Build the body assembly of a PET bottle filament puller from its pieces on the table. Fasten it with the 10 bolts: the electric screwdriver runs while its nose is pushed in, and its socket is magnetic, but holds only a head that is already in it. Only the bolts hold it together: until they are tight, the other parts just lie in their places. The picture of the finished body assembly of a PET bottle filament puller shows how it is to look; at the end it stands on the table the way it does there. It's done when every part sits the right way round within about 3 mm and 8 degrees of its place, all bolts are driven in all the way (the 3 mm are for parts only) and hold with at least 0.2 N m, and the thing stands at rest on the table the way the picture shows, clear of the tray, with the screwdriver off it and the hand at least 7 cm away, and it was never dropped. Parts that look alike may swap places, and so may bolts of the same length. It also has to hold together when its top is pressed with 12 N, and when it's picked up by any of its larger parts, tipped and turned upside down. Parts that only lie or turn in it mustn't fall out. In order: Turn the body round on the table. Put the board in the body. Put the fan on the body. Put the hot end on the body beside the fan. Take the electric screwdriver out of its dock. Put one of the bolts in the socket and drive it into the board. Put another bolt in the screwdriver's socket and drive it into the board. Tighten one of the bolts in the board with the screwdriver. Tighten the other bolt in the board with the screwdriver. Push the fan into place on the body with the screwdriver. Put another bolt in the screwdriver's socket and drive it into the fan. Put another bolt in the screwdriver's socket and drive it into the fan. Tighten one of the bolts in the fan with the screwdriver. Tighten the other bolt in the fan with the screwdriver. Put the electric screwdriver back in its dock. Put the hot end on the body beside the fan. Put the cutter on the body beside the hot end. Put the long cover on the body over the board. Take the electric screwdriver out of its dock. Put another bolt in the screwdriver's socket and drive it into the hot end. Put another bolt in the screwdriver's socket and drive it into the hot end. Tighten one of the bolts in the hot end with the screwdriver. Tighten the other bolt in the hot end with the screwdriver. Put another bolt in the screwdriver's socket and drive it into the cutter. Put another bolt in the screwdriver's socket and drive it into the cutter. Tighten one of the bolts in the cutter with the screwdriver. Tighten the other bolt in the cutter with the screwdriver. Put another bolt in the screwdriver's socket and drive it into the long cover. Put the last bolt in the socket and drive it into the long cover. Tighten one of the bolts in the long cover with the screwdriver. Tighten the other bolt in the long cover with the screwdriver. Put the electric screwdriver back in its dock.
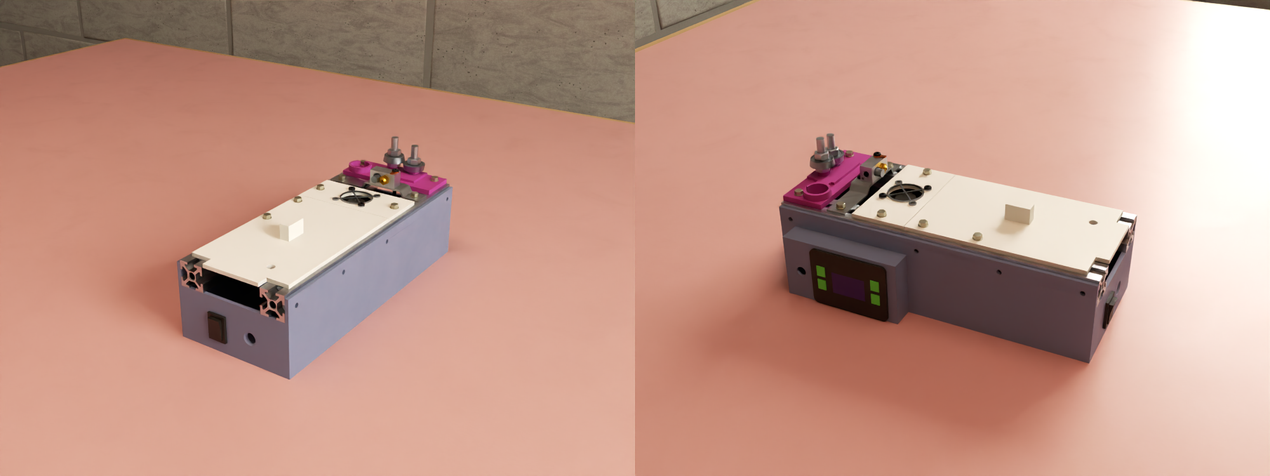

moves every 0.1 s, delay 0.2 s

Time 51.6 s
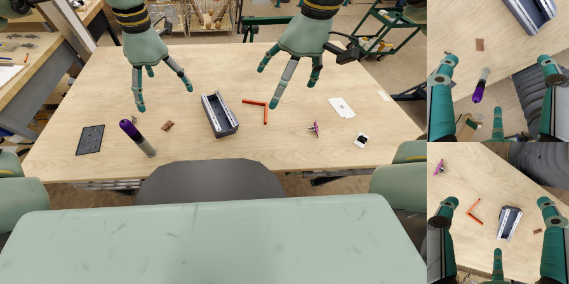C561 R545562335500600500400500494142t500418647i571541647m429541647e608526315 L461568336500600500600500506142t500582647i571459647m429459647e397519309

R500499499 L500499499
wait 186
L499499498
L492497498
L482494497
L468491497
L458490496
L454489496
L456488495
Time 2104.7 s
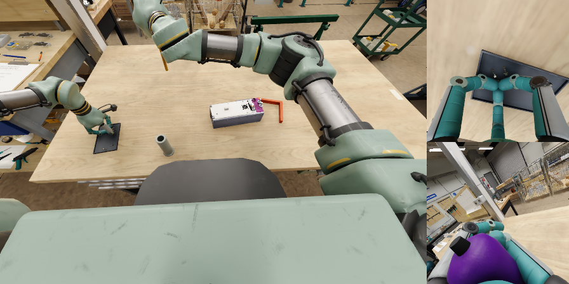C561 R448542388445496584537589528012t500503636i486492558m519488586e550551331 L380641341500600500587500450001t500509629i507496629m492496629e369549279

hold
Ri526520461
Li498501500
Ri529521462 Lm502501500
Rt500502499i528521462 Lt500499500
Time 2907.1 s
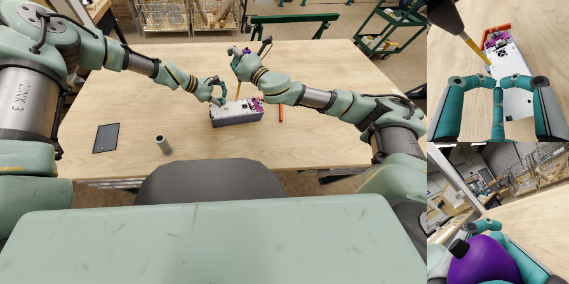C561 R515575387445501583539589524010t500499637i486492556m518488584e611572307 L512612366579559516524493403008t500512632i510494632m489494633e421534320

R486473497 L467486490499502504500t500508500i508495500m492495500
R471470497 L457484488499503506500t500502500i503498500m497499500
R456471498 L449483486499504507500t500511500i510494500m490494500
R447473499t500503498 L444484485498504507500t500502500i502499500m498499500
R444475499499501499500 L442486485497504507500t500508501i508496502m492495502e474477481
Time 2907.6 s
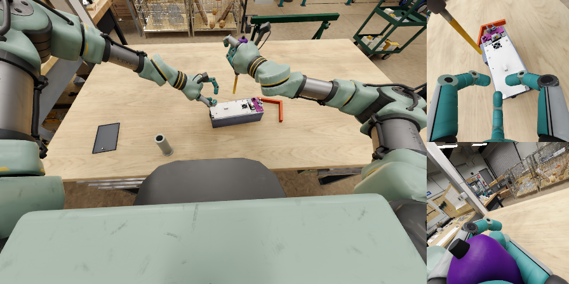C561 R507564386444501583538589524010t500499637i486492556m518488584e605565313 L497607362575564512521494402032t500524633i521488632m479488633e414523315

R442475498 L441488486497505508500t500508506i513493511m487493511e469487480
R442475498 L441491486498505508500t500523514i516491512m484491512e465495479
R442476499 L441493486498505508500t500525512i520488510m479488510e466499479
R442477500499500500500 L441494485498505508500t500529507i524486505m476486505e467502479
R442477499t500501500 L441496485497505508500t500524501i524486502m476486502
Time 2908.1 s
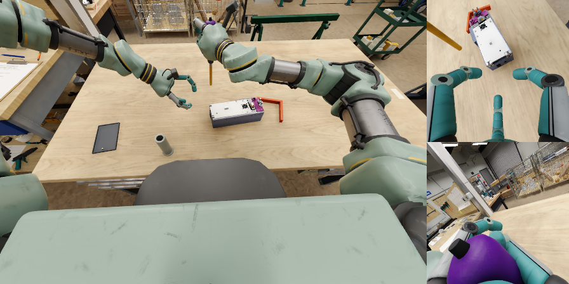C561 R484555386445502584539589524009t500500636i486492556m518488584e587561323 L473602356569572506516493402069t500542643i537479643m463479643e403516307

R444476499 L441498485497505508500t500518499
R446475499 L441501485497505508500t500509499
R452477499 L441503486498505508500
R458481499 L442504486498505507500
R469485499 L443505487497506507500
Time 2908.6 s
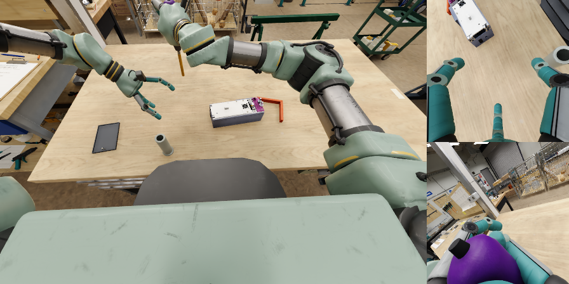C560 R456548389446502584539589523009t500500636i486492556m518488584e560557331 L444605351560580497509490401129t500573647i563464647m437464647e386519299

R478489499 L444505487497506507500e482516488
R489493498 L443507487497506508500e482520488
L442508485497505508500e481524486
L442509485497505507500e482527487
L443511485497505507500e485527489
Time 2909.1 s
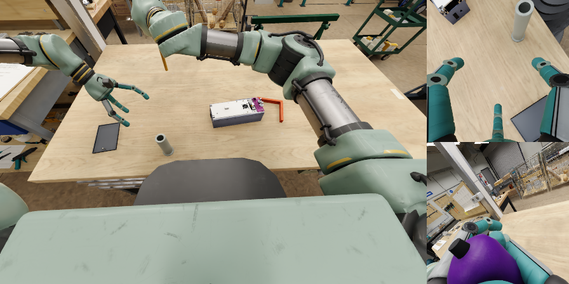C561 R447542388445502584539589523009t500500636i486492556m518488584e549551331 L421607344551585490502487401130t500573647i563464646m437464647e380524288

L443512486496505507500e488527493
L445515486496505507500e492527496
L450515487497505506500e494525498
L458516487498504505500e497523499
R501497499 L469511489498503504500e498518500
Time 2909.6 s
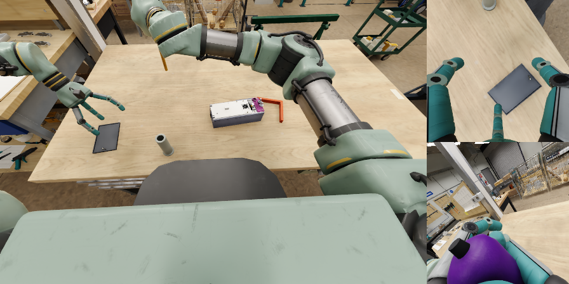C561 R448542388445502584539589523009t500500636i486492556m518488584e549551331 L391615337540590481495481402130t500573647i563464646m437464647e371538281

L479509491498502503500
L489502495
L496501497500501501500
hold
hold
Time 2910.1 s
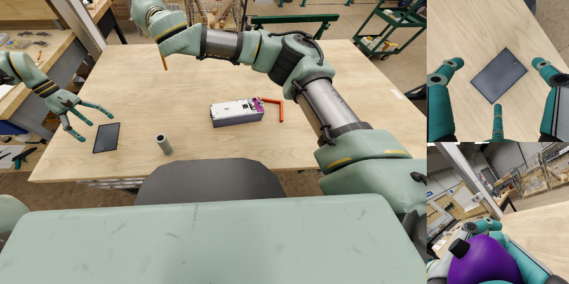C561 R448542388445502584539589523009t500500636i486492556m518488584e549551331 L382619334536590478493479403130t500573647i563464646m437464647e370542280

hold
hold
hold
hold
Ri525520463
hold
hold
hold
hold
hold
hold
Rt500501499
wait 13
Rt500502500
hold
hold
hold
hold
hold
hold
hold
Rt500502498
hold
hold
hold
hold
hold
Rt500502500
hold
Lt500501500i501499500m499499500
Lt500504500i504498500m497498500
Lt500507500i506496500m494496500
Lt500507500i506496500m494496500
Rt500501499 Lt500505500
Li502499500
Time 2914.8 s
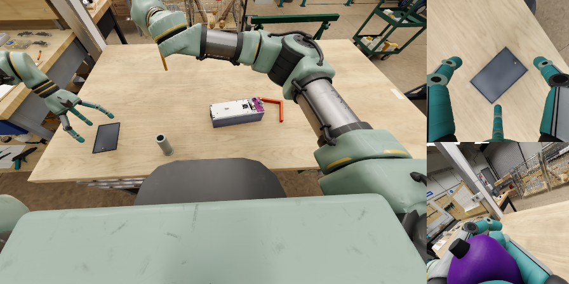C561 R447542388445502584539589523009t500500637i486492556m518488584e549551331 L381619334536591478492479403141t500579647i568461646m432461647e370542280

hold
hold
hold
hold
hold
hold
hold
hold
hold
Rt500502499
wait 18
Rt500503500
hold
hold
Lt500498500i498501500m501501500
L502500497502504500500t500490500i491506500m509505500
L503501495505510501500t500488500i489507500m510506500
Rt500502498 L503503491510519501500t500489500i490506500m509506500
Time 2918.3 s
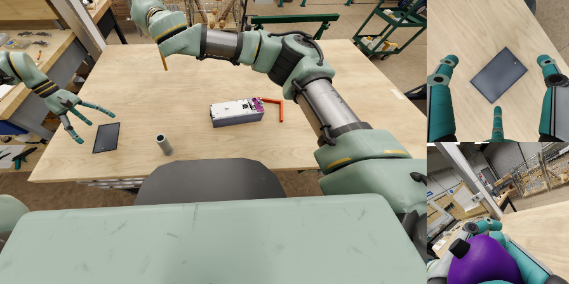C561 R447542388445502584539589523009t500500637i486492556m518488584e549551331 L381619334536591478492479403142t500581647i570459646m430459647e370542280

L504505488513526501500t500493500i490506500m509505500
L504506486515532501500t500494500i489506500m509505500
L504507486516536502500t500495500i489506500m509505500
Rt500501499 L504508485516538502500t500494500i490506500m509505500
L505508484515540503500t500493500i489506500m509506500
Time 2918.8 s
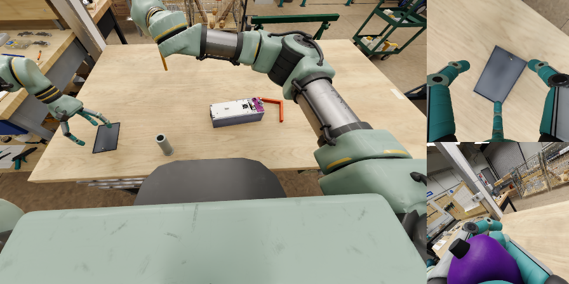C561 R447542388445502584539589523009t500500636i486492556m518488584e549551331 L382622330527595482458495409110t500565647i552470647m446469647e367542274

L504508484514540504500t500492500i489506500m509506500e492509481
L504508484512540505500t500492500i490506500m509506500
L503508485511540506500t500491500i490506500m510506500
Rt500501500 L504507486510541506500t500491500i490506500m510506500
L505507486508538506500t500492500i490506500m511506500
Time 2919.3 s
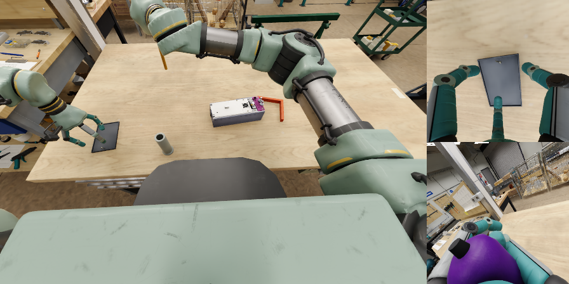C560 R444542389446502584539589523009t500500636i486492556m518488584e545552332 L379627326513599491412507453080t500554647i537478647m459477647e358545266

L505507486507533506500t500489500i489506500m511506500
L503505489505525505500t500488500i489506500m512506500
L502503491503518504500t500487500i489506500m512506500
L501501494502511502500t500487500i489506500m512507500
Lt500487500i489506500m512507500
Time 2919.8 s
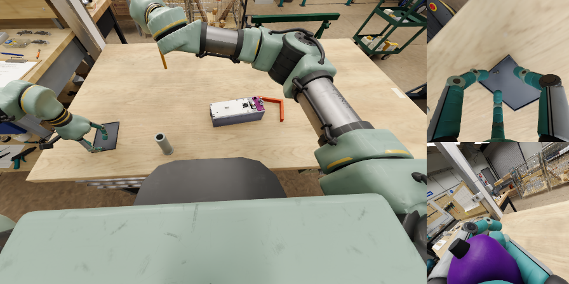C560 R444542389446502584539589523009t500499637i486492556m518488584e545551332 L380630320501600499400501507042t500536647i521488647m476486647e356546259

Lt500487499i495503499m511507499
Lt500487499i495503499m506504499
Lt500487500i497502500m504503499
Lt500495498i492505497m508505496
Lt500486491i478513485m522513485
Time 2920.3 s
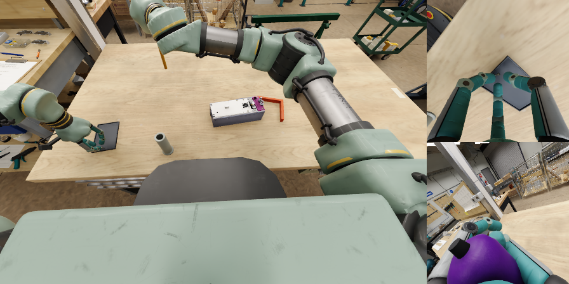C560 R444542389446502584539589523009t500499637i486492556m518488584e545551332 L380631320501600500401500512011t500516647i511494646m489494647e356547258

Lt500476483i468518472m532518472
Li470516473m529515473
Lt500477484i468516469m532515469
Rt500502499 Lt500477484m532516469
Li469516470m531515470
Lt500478485
Li469515471m531515471
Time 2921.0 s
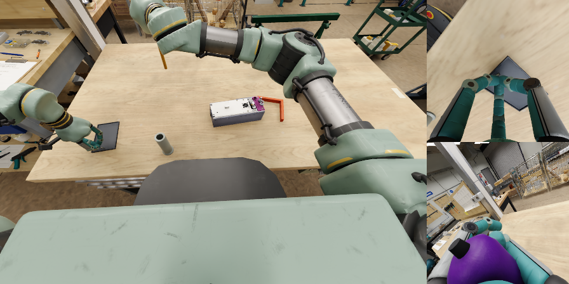C560 R444542389446502584539589523009t500499636i486492556m518488584e545551332 L380631320501600500401501511000t500509643i505499643m495500643e356547258

Lt500479485
Li470515471m530515471
Lt500479486m530515472
Li470515472
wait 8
Lt500481488i472514475m528514475
L501500499t500486492i478511483m522510483
L500503499t500490495i482508488m518508488
L500505499t500492496i485507490m515506490
L500505499t500494497i487505492m513505492
L500505499t500495497i488505493m512504493e501506504
L500504499t500496498i489504494m511504494
L501503499t500496498i490504494m510503494
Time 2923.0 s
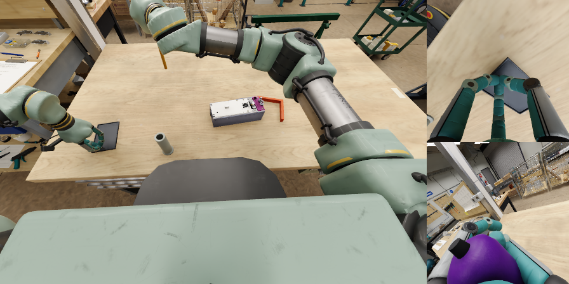C560 R444542389446502584539589523009t500499636i486492556m518488584e545551332 L380633320501600500401501511000t500510644i506499644m495499644e356547258

L501501500i491503495m509503495
Lt500497498
L501500499m509502495
L501500498m508502495
L500500498t500497499i492503496m508502496
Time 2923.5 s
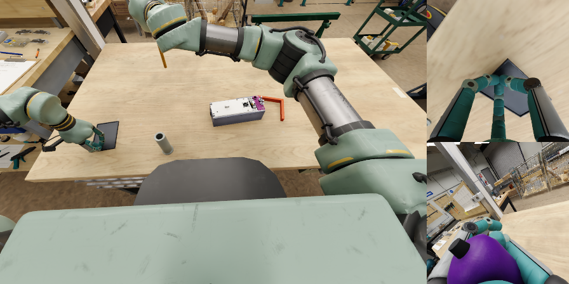C560 R444541389446502584539589523009t500499636i486492556m518488584e545550332 L380634320501600500401501511000t500511644i506499644m494499644e356548259

L500500499
L501500499t500498499i491503496m510503496
Lt500500501i495501498m506502498
Rt500503499 L501498499
Lt500499500m505501498
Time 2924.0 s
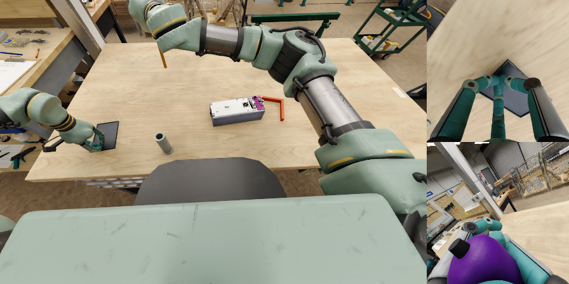C560 R444541389446502584539589523009t500499636i486492556m518488584e545551332 L380634320501600500401501511000t500511644i505499644m496499644e356548259

Lm506502498
Li494502498
Rt500502499
Lt500498499
Rt500501499 Lt500501501i503496501m497497501
Lt500499501i504496501m495496501
Lt500498501
Lt500498501
Li502498501
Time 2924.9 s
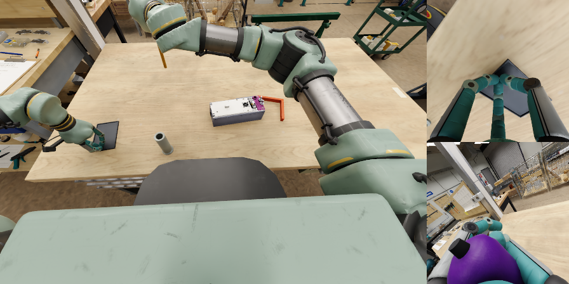C560 R444541389446502584539589523009t500500636i486492556m518488584e545550332 L380634320501600500401501511003t500512646i507496646m493497646e356548259

Li502498501
Lt500497500i500500501m502500500
Lt500495500i497502501m504502500
Lt500495500
Lt500496500i497502500m504502500
Lt500497498i497502498m503502498
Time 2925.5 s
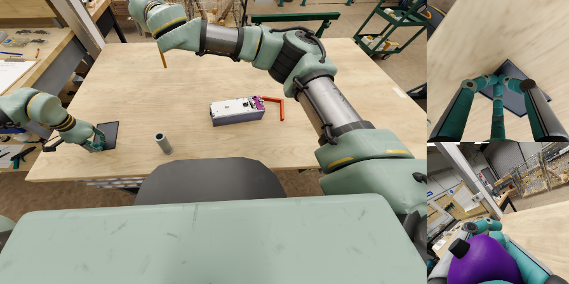C560 R444541389446502584539589523009t500500636i486492556m518488584e545550332 L380634320501600500401500511001t500508647i507496646m492495647e356548259

Lt500495496i493504495m507504495
Lt500495496
hold
Lt500495498
L500500500
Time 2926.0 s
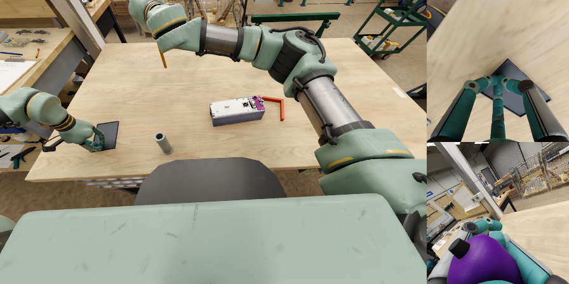C560 R444541389446502584539589523009t500500636i486492556m518488584e545550332 L380634320501600500401501511000t500506646i505498646m495497645e356548259

L499501501
L497502503
L496502504e502505506
L495502505
L495502505t500496498i495503498m505502498
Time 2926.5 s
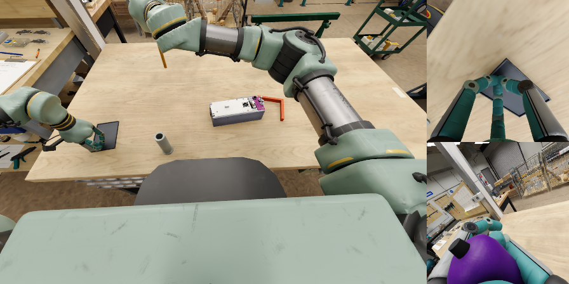C560 R444541389446502584539589523009t500500636i486492556m518488584e545551332 L379634321501600500401501511000t500505646i505498646m495497645e356548259

L495502504t500498499i498501499m502501499
Lt500501500i500499500m499500500
Lt500502500i501499500m498499500
Lt500503500i503498500m497498500
Lt500503500
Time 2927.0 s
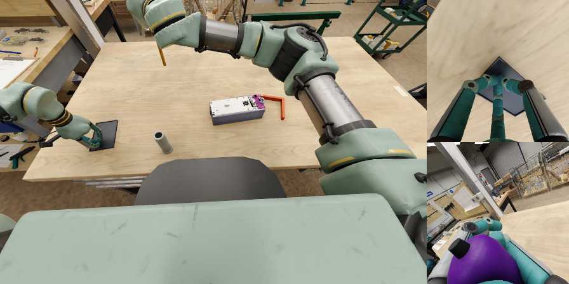C561 R444539390446502584539589523009t500500636i486492556m518488584e546550333 L378633324501600500401501511000t500506646i505497645m494497645e357547261

Rt500501500
Li501499500m499499500
Lt500503500i502498500m498499500
Lt500504500i502498500m498499500
Lt500504501i501499500
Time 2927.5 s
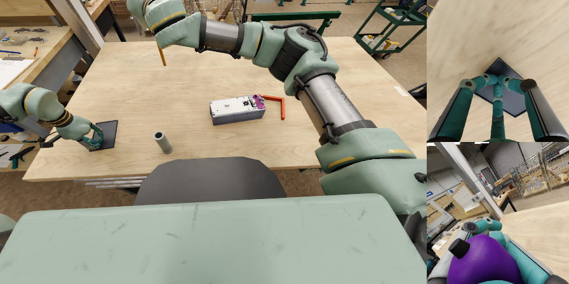C561 R445540390445502584539589523009t500499637i486492556m518488584e546550333 L378634324501600500401501511003t500508646i508495645m491495645e357548261

L501493499t500504501m501500500
L501487499
L501483499t500502501
L502484499i501500501m499500501
L502489498
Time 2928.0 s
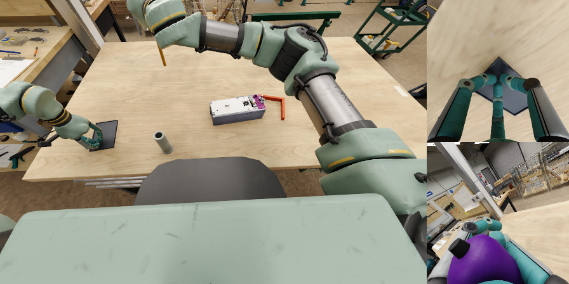C561 R445540390446502584539589523010t500499637i486492556m518488584e546550333 L378631324501600500401500511008t500513646i509494645m490494645e357547261

L501494499t500499500
Rt500502499 Li501500501
Lm499499500
L501498499
hold
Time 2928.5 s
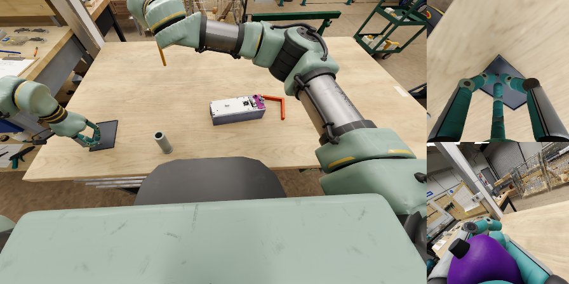C561 R445540390446502584539589523009t500499637i486492556m518488584e546550333 L378628324501600500401501511009t500513647i511494647m489494646e357547260

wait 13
Rt500502498
hold
hold
hold
Rt500501500
hold
L501496501498500502500t500507500i506496499m495497500
L502492506494499504500t500515500i513492499m487493500
L503487512490498507500t500506500i505497500m495497500e513492537
L505483518485497510500t500509500i508495500m491495500
L505481522482497512500t500513500i512493500m488493500
L506479523482497513500t500522500i519489500m481489500
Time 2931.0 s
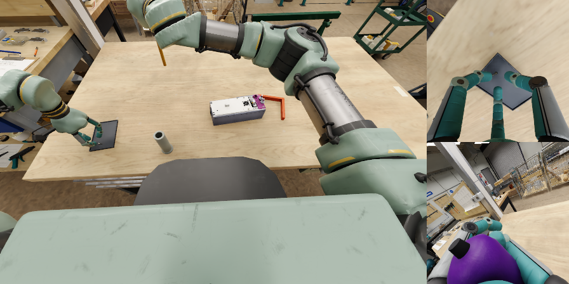C561 R445539390446502584539589523009t500500636i486492556m518488584e546550333 L378626326496600494401497510029t500523647i519489646m481489646e359544266

L506481520484497512500t500525500i523487500m477487500e534489556
L505485515487497510500t500526500i524486500m476486500
L504490510491498507500t500527500i525486500m475486500
Lt500521500i520488500m480488500
Lt500513499
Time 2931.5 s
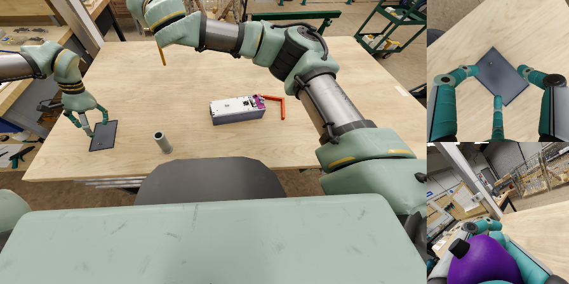C561 R445539390446502584539589523009t500500636i486492556m518488584e546549333 L379618334480593468402482508084t500551647i543475647m457475647e372538289

hold
Ri525521464
hold
hold
hold
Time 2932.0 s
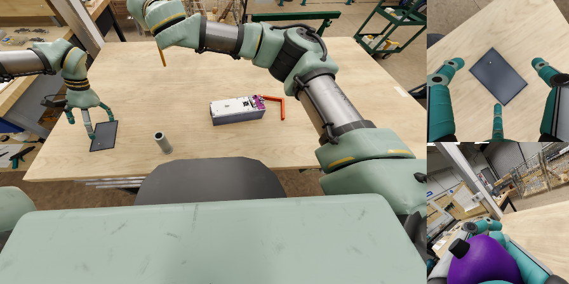C561 R445540390445502584539589523009t500500636i486492556m518488584e546550333 L380618336477591464403479508129t500573646i563464647m437464647e375538293

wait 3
Rt500502500
hold
Lt500502501i502499500m498499500
Lt500505501i505497500m495497500
Lt500507500i507496500m493496500
Lt500507500i506497500m494497500
hold
Lt500502500
hold
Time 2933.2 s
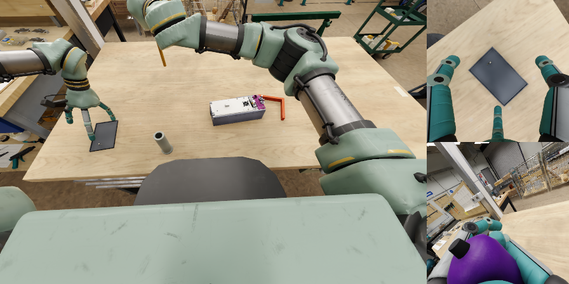C561 R445540390446502584539589523009t500499637i486492556m518488584e546550333 L380618336477591464403479508142t500581647i570459647m429459647e375538293

hold
hold
hold
hold
hold
hold
hold
hold
Rt500502498
hold
hold
hold
hold
hold
Rt500501500
hold
hold
Ri525520463
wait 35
L501497498500501499500t500495500i496502500m505502500
L501495496501506496500t500488500i490506500m511506500
L501493493502512493500t500489500
L501493489504520489500t500491499i491505499m509505499
L502495486505526486500t500494499i491505499m509505499
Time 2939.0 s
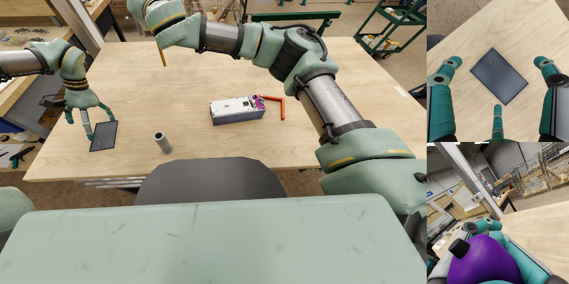C561 R445540390446502584539589523009t500500636i486492556m518488584e546550333 L380617335479591466402482512131t500574647i564463647m437463647e374538292

L502500484507531484500t500494500i491505500m509506500
L502506483508534484500t500494500i490506500m510506500
L502512483509536485500t500493500i489506500m511506500
L502517483510536486500t500492500i490506500m510506500
L502521484509533489500t500492500i490506500m510506499
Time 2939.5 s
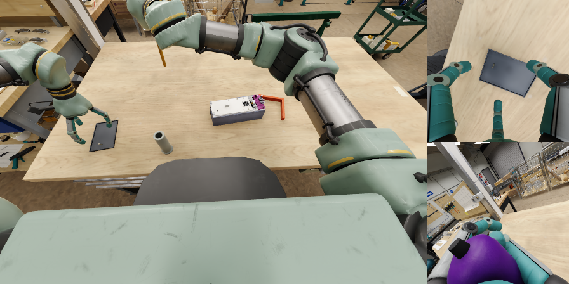C561 R445540390445502584539589523009t500500636i486492556m518488584e546550333 L380618330488598482415499553103t500563647i550471647m450471647e365539278

L502522486509528491500t500492500i490506496m510506495
L501519490507521494500t500492500i490506492m510506491
L501514493505514496500t500491500i489506488m512507487
L501507495t500489497i490506490m510506491
L501502497t500488493i490506494m510506495
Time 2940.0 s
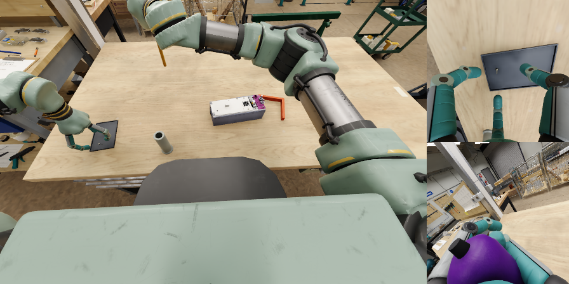C561 R445540390445502584539589523009t500500636i486492556m518488584e546550333 L381628325499600498447501585069t500551647i534481641m467481640e358546263

Lt500488489i491505497m509505498
L501498499500500500500t500488489i492505499m511506499
Lt500490493m505503500
Lt500492497i495503500m504502500
Lt500494499i495502500m503502500
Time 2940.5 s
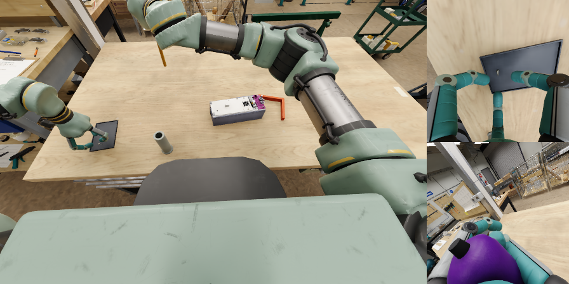C561 R445540390446502584539589523009t500500636i486492556m518488584e546550333 L381630324500600500451500587034t500532635i520489633m482490633e357547261

Lt500495500i496502500
Lt500496500m502501500
Lt500493500
hold
Lt500497500
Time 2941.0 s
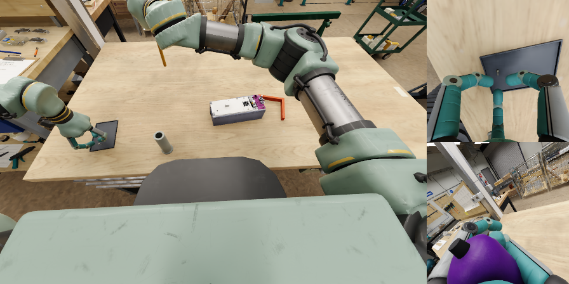C561 R445540390446502584539589523009t500500636i486492556m518488584e546550333 L381629324500600500451500587021t500522633i515492633m486492633e357547261

Lt500499499i497502498m503502498
Lt500498500i500500499m500500499
Lm499500500
Lt500499500i501499501m499499501
hold
hold
hold
hold
Rt500502500
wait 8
Rt500502498
L501503499500497500500
L501510499500493500500
L501515499500490500500
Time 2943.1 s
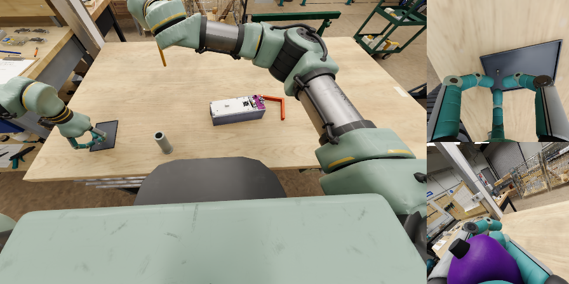C561 R445540390446502584539589523009t500500637i486492556m518488584e546550333 L381629324500600500451500587017t500517632i514491633m486492633e358547261

L501516499501491500500
L501513499501493500500
L501511499
L501507499
Rt500501500
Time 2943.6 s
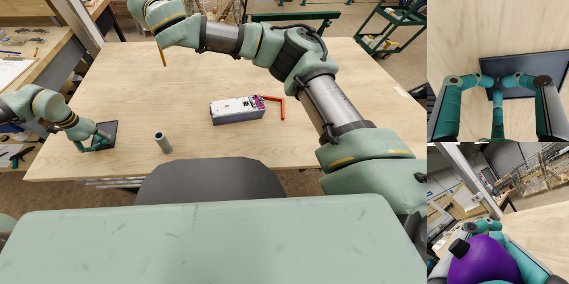C561 R445540390446502584539589523009t500500636i486492556m518488584e546550333 L381636324500600500440500580017t500517632i514491633m486492633e358550263

hold
Li501499501
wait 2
Li501499502m499500500
hold
Li502499502
hold
Lt500500501i502498503
Lt500497500i499500502m503502500
Lt500498499i499500500m502501499
Lt500496498i495502497m505503497
Lt500495497i493504496m507504495
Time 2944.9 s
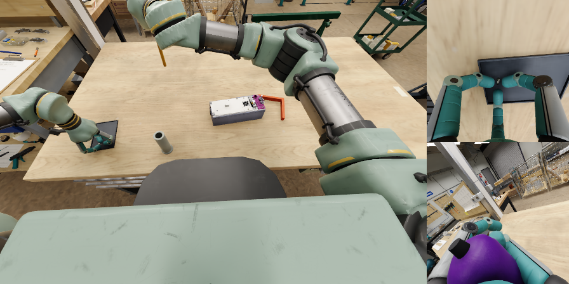C561 R445540390446502584539589523009t500499637i486492556m518488584e546550333 L381638324500600500440500580016t500516633i513492632m486492632e358550263

hold
Lt500497499m504502498
Lt500498500m503501500
Li497502499m502501500
Lt500497499m502501500
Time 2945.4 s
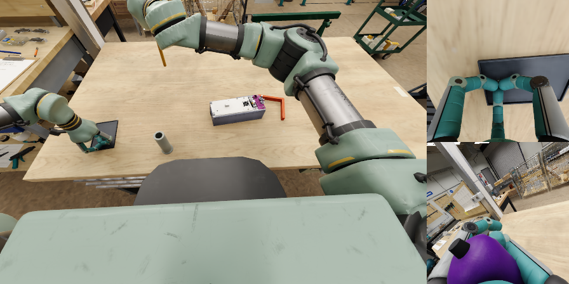C561 R445540390445502584539589523009t500499637i486492556m518488584e546550333 L381638324500600500440500580002t500510630i507496629m493496628e358550263

Rt500502499 Li496502498m503501499
Lt500497499
Lt500497499i495503498m503502499
hold
Lt500497499i495503497
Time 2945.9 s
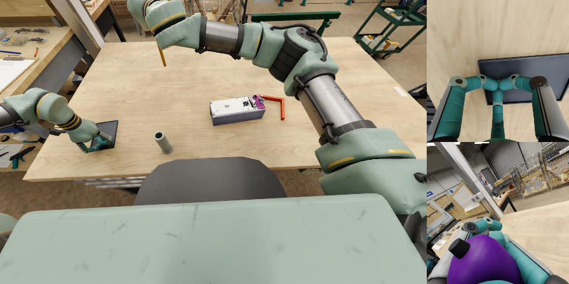C561 R445540390446502584539589523009t500500636i486492556m518488584e546550333 L381638324500600500440500580001t500509630i507496630m494496629e358550263

Lt500499500i498501499m501500500
Lt500498500
Li497501499m501501500
hold
Lm502501499
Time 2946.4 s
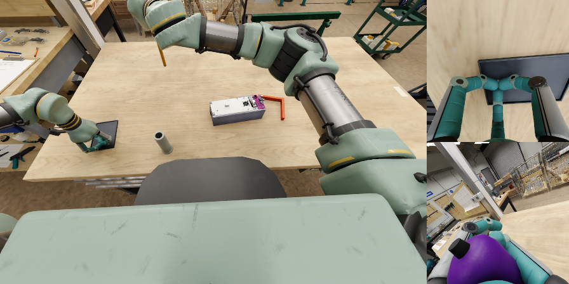C561 R445540390446502584539589523009t500500636i486492556m518488584e546550333 L381638324500600500440500580000t500508631i507496631m494496630e358550263

Lt500498499i496502498
hold
hold
hold
hold
